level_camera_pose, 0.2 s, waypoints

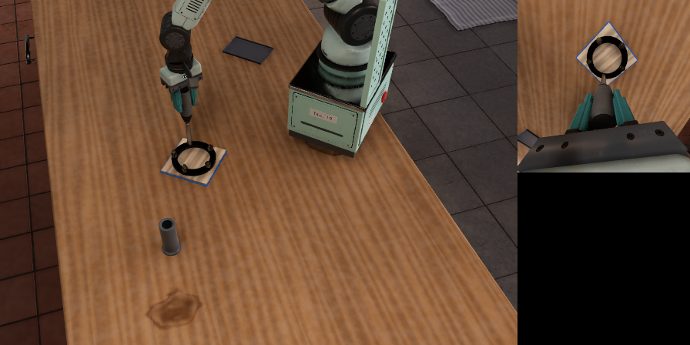R -191 998 1124, 0 100 0, -80 0 -60, 34. Camera 1928, 0 75 66, 100 0 0
R452749531500600500420500440034

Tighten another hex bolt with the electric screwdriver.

R452749531500600500420500440000
